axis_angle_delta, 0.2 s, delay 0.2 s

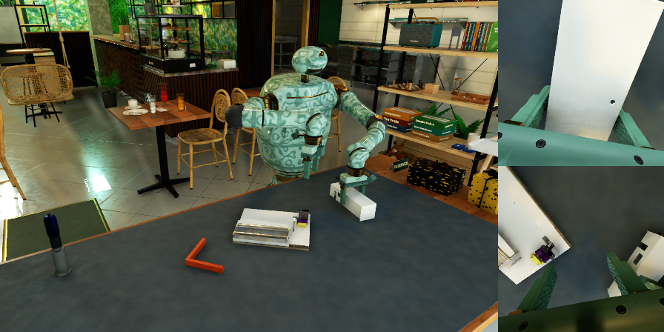R 460 -242 943, 1 -1 -100, -44 90 -1, 71. L 522 -58 795, 0 0 -100, -20 -98 0, 78. Base. Camera 1417 -1111 1505, -79 48 -39, 52 85 0

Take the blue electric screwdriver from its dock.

left position: 0.0 0.1 4.3; gripper: 8.1
